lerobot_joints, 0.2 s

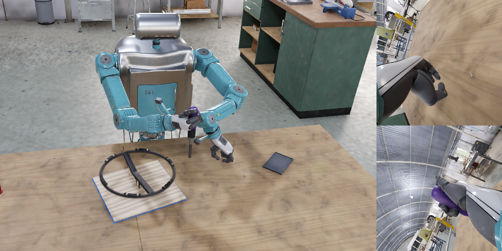R joints 65 -9 -16 66 86 -26 36, 696 76 404, 2 92 40, 100 -4 5, 0, tips 67 95 78, 21 31 75, 5 28 63. L joints 86 21 -76 75 48 -113 97, 586 197 88, -27 1 -96, -55 -82 15, 3, tips 18 -34 107, 18 -61 108, 7 -43 74. Torso joints 218. Base. Camera 1859 -335 1093, -82 24 -52, 25 97 5
{"right_j1.pos": 64.9, "right_j2.pos": -9.4, "right_j3.pos": -16.2, "right_j4.pos": 65.8, "right_j5.pos": 86.1, "right_j6.pos": -26.5, "right_j7.pos": 36.4, "right_grip.pos": 0, "right_thumb_x.pos": 66.8, "right_thumb_y.pos": 95.2, "right_thumb_z.pos": 78.1, "right_index_x.pos": 21.2, "right_index_y.pos": 30.5, "right_index_z.pos": 75.2, "right_middle_x.pos": 5.0, "right_middle_y.pos": 27.5, "right_middle_z.pos": 62.7, "left_j1.pos": 86.1, "left_j2.pos": 20.7, "left_j3.pos": -75.8, "left_j4.pos": 75.2, "left_j5.pos": 48.1, "left_j6.pos": -112.9, "left_j7.pos": 97.0, "left_grip.pos": 4, "left_thumb_x.pos": 18.0, "left_thumb_y.pos": -33.7, "left_thumb_z.pos": 106.8, "left_index_x.pos": 18.3, "left_index_y.pos": -60.8, "left_index_z.pos": 107.8, "left_middle_x.pos": 6.6, "left_middle_y.pos": -43.5, "left_middle_z.pos": 74.0, "t1.pos": 218.5, "forward.pos": 0.0, "left.pos": 0.0, "turn_left.pos": 0.0}

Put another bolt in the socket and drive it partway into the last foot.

{"right_j1.pos": 65.0, "right_j2.pos": -9.3, "right_j3.pos": -16.4, "right_j4.pos": 65.7, "right_j5.pos": 86.0, "right_j6.pos": -26.6, "right_j7.pos": 36.5, "right_grip.pos": 0, "right_thumb_x.pos": 64.2, "right_thumb_y.pos": 95.3, "right_thumb_z.pos": 80.1, "right_index_x.pos": 21.7, "right_index_y.pos": 30.8, "right_index_z.pos": 65.7, "right_middle_x.pos": 5.7, "right_middle_y.pos": 32.8, "right_middle_z.pos": 57.2, "left_j1.pos": 88.3, "left_j2.pos": 21.5, "left_j3.pos": -81.3, "left_j4.pos": 72.4, "left_j5.pos": 52.3, "left_j6.pos": -111.9, "left_j7.pos": 106.4, "left_grip.pos": 4, "left_thumb_x.pos": 18.0, "left_thumb_y.pos": -33.5, "left_thumb_z.pos": 106.8, "left_index_x.pos": 18.2, "left_index_y.pos": -60.9, "left_index_z.pos": 107.8, "left_middle_x.pos": 6.6, "left_middle_y.pos": -43.6, "left_middle_z.pos": 74.2, "t1.pos": 219.5, "forward.pos": 0.0, "left.pos": 0.0, "turn_left.pos": 0.0}
